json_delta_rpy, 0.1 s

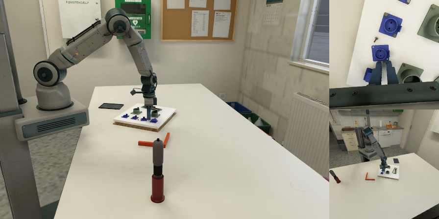R 512 -133 47, -1 0 -100, 58 81 0, 10. Base. Camera -253 -1186 569, 60 72 -34, 77 -64 2

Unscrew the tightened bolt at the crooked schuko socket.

{"arm": {"rotation": {"roll": 0.0, "pitch": 0.0, "yaw": -1.4}}}
